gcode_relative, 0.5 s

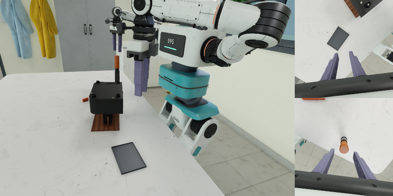R 220 -570 1036, 0 0 -100, 21 -98 0, 61. L 420 231 1037, 0 0 -100, -77 -64 0, 34. Base. Camera 676 717 1257, -46 -79 -41, -88 48 6

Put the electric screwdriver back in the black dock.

M2
